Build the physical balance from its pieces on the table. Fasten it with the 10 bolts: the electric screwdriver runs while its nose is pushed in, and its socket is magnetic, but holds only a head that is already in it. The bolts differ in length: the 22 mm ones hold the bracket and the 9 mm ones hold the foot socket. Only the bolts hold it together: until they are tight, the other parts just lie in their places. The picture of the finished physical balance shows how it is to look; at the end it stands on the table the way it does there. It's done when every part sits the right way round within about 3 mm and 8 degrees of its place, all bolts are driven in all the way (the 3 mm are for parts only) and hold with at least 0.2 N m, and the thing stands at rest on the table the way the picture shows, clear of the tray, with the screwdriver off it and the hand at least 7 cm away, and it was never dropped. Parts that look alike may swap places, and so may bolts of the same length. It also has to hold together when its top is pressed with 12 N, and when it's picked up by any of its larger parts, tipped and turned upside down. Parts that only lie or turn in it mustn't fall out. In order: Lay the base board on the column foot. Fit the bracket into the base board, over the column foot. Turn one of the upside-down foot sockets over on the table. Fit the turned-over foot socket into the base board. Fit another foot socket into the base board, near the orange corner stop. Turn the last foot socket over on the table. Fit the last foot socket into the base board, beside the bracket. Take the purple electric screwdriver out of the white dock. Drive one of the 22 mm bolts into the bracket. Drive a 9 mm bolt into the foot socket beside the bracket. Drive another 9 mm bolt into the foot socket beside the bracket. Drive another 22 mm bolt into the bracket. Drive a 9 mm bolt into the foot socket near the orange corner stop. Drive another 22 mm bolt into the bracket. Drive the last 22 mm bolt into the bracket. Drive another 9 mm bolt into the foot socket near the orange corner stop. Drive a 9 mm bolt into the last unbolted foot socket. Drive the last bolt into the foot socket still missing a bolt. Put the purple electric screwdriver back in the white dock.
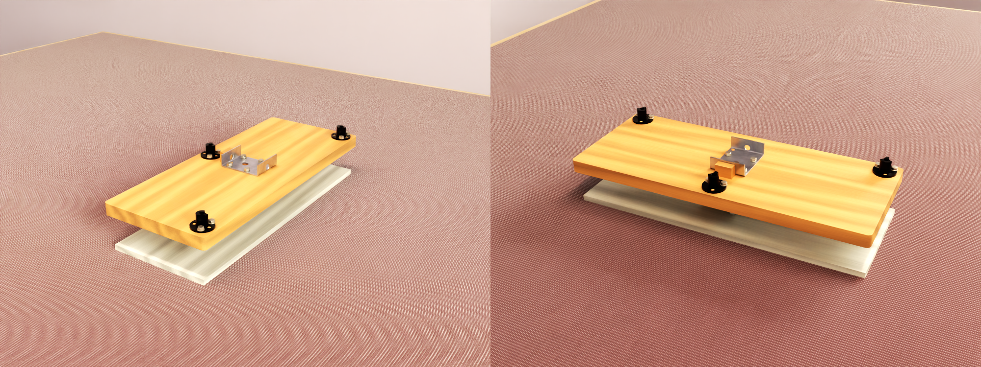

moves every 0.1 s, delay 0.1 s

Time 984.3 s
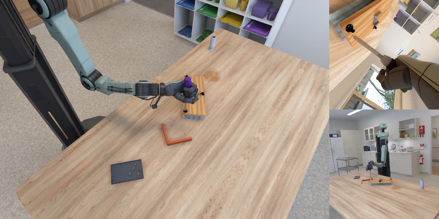C551 R539681410581504441559500581000t544576623i527549577m507548577r486545571e401693457

hold
hold
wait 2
Rr501502498
Rm500508495
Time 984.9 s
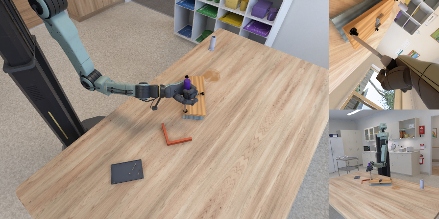C551 R539682410581504441559500581000t544576623i527549577m507548577r487545571e400693457

hold
hold
hold
Rr499501497
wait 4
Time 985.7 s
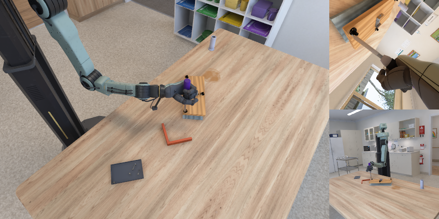C551 R539682410581504441559500581000t544576623i527549577m507548577r486545571e400693457

hold
hold
hold
hold
hold
